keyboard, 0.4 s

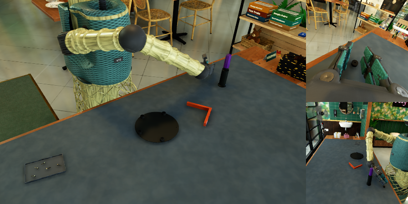R 377 773 1382, 41 31 86, 90 0 -43, 33. Camera 830, 2 61 79, 100 -3 0

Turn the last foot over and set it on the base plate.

> d6 f7 w8 i2 e2 l1
